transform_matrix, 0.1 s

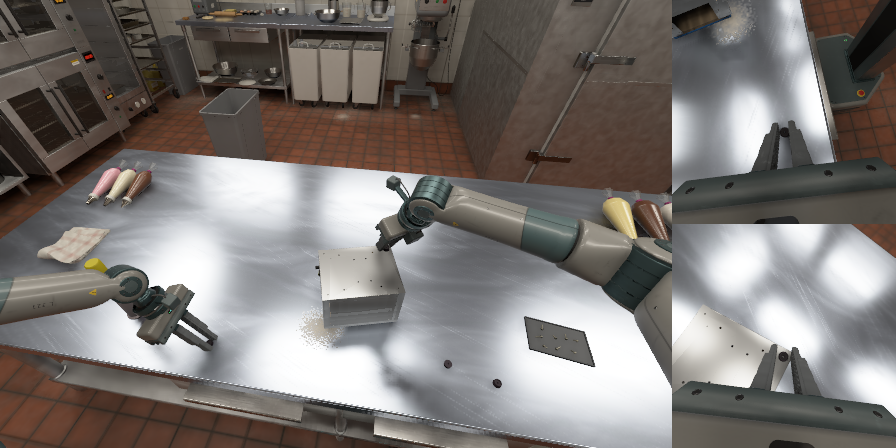R 684 -38 169, 35 23 -91, 57 -82 1, 25. L 411 389 18, 0 -42 -91, -100 0 0, 17. Camera 137 15 752, 71 11 -69, 15 -99 0
right matrix: 0.742 0.575 0.346 0.684 0.525 -0.818 0.234 -0.038 0.418 0.008 -0.909 0.169; gripper: 0.025
left matrix: -0.002 -1.000 -0.002 0.411 -0.905 0.003 -0.425 0.389 0.425 0.001 -0.905 0.018; gripper: 0.017

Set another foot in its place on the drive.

right matrix: 0.751 0.564 0.343 0.681 0.512 -0.826 0.236 -0.040 0.416 -0.001 -0.909 0.182
left matrix: -0.003 -1.000 0.000 0.413 -0.906 0.003 -0.423 0.387 0.423 -0.001 -0.906 0.033; gripper: 0.010
